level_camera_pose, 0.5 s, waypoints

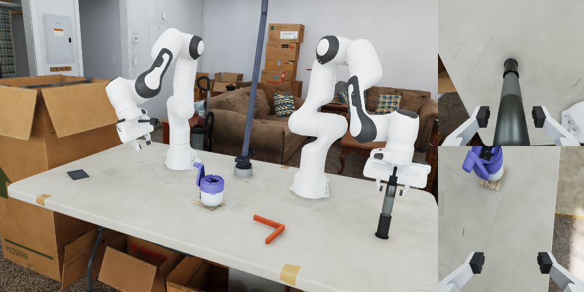R -296 407 1351, 45 88 -15, -32 0 -95, 70. L 637 475 1128, 0 100 0, -87 0 50, 56. Camera 662, 1 28 96, 100 -4 0
R426602588545588485468500405070 L659619532500600500413500550056

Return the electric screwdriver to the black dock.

L659612532
